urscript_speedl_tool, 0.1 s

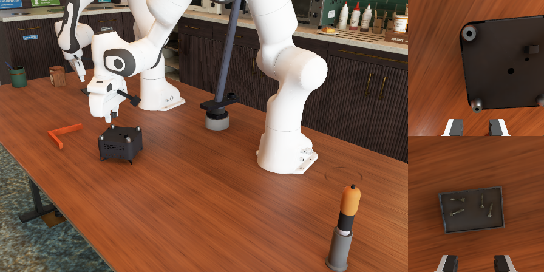R -603 525 1764, 16 98 8, 47 0 -88, 40. L -312 483 1169, -2 100 1, -24 1 -97, 28. Camera 1368, 1 43 90, 100 -1 0

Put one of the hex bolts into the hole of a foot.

speedl(in_tool([0.000, 0.000, 0.000, 0.00, 0.00, 0.00]), a=5) # right
rq_move(127) # right
speedl(in_tool([-0.002, 0.000, -0.027, 0.00, 0.00, 0.00]), a=5) # left
rq_move(166) # left
